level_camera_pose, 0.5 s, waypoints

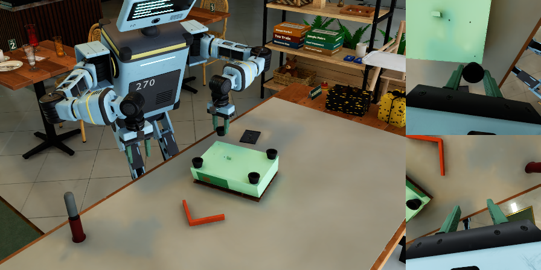R -260 829 1279, 0 100 0, -83 0 -56, 60. L 45 904 1590, 0 100 0, -80 0 60, 45. Base. Camera 1060, -2 51 86, 100 4 0
R435707570500600500417500444060 L511726647500600500420500560045 B500500500

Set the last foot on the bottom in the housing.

L509732644500600500421499561035
